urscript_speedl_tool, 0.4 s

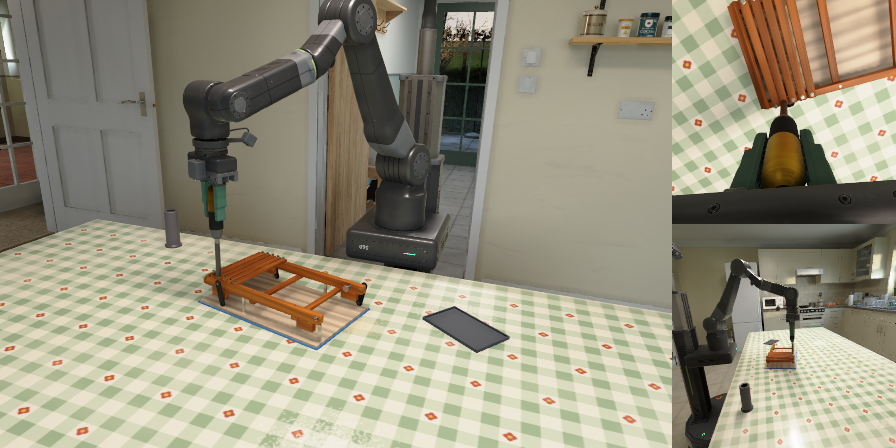R -242 293 948, 0 100 1, 72 0 -70, 29. Base. Camera 504, 1 31 95, 100 -3 0

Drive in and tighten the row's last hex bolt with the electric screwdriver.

speedl(in_tool([-0.005, -0.004, -0.041, 0.00, 0.00, 0.00]), a=5)
rq_move(210)
set_base([0.000, 0.000, 0.000])
